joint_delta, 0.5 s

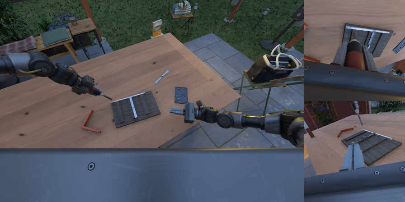R joints 41 49 -99 96 13 33 -137, 405 -118 135, 17 98 -8, 99 -17 0, 2. L joints 92 55 -122 102 -38 6 -25, 510 322 172, 13 -39 -91, 31 -86 42, 32. Torso joints 831. Base. Head 0 60. Camera 117 -1 750, 50 0 -87, 0 -100 0

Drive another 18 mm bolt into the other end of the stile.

R492355498413509440502498 L558391513615412414702479 T498 B500500500 E501500
